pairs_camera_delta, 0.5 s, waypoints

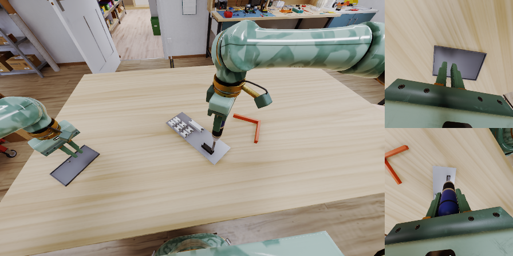R 82 -16 420, 0 62 78, -45 70 -56, 33. L -441 93 522, 5 66 75, -52 66 -54, 11. Base. Camera 519, 0 -63 -78

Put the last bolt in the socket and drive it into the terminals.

R: position x=+0 y=-1 z=-1 grip=-10 | L: position x=-60 y=+21 z=+5 rotation rx=+1.1 ry=-17.4 rz=-16.5 | base forward=+0 left=+0 turn_left=+0.0
